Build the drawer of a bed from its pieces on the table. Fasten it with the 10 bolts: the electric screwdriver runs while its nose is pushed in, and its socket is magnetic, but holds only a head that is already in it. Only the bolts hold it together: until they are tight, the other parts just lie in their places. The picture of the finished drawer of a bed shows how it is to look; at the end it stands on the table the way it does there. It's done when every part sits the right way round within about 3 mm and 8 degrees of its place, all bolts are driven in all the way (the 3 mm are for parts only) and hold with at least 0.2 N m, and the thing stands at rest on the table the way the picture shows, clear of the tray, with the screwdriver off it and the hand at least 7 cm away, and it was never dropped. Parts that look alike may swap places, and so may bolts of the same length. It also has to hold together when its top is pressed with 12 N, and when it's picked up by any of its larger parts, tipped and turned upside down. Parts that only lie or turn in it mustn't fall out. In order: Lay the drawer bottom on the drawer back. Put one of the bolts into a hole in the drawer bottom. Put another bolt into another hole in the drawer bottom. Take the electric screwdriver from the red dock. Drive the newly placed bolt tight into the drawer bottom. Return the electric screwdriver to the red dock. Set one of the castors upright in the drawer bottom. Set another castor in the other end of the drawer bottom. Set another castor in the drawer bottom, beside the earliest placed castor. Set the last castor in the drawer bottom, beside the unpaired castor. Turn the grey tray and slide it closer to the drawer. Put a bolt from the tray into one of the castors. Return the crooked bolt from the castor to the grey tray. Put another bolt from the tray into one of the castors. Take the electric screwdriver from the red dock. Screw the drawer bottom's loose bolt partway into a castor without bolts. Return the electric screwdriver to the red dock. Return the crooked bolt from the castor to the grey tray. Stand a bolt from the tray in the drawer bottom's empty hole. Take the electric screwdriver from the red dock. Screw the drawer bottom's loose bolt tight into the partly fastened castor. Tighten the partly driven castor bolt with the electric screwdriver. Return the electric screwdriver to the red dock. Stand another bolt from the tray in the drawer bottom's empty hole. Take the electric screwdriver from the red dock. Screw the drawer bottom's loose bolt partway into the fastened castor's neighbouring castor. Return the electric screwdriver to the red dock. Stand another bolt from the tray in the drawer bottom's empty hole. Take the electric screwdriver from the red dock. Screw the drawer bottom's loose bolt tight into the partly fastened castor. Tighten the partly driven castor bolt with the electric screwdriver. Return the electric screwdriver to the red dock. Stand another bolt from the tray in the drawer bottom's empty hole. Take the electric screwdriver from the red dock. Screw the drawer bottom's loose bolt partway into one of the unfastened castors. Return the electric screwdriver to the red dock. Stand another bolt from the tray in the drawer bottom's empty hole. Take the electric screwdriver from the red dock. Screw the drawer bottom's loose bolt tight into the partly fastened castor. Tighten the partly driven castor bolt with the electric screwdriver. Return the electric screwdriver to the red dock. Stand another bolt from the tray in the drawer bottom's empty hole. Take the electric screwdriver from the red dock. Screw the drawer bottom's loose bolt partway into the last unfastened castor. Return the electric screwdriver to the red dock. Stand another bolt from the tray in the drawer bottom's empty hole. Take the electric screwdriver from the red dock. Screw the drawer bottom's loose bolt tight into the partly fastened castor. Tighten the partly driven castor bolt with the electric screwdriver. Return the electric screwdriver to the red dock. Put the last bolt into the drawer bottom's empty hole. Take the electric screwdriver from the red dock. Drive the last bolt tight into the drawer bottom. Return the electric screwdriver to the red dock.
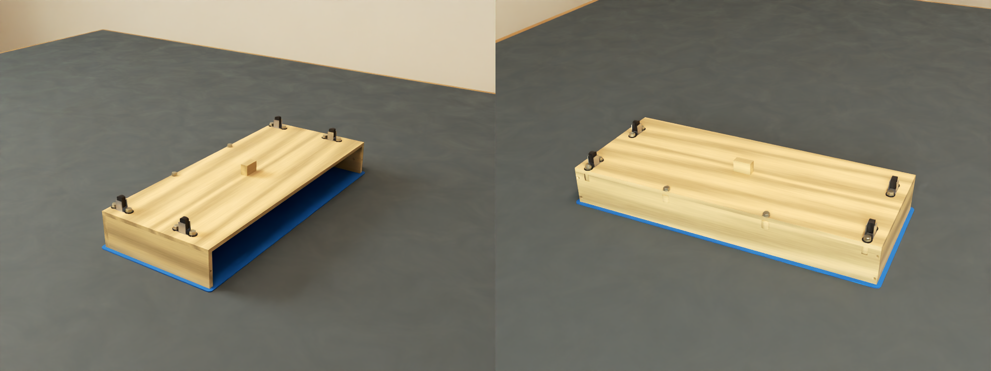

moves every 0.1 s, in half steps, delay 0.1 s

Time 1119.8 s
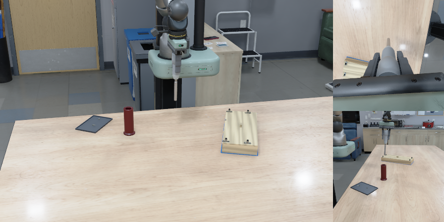C523 R502630653498600505482495598035e477524724

R417492488496534501500e480500517
R417492488496534501500
R417492488496534501500
R419490487496534501500
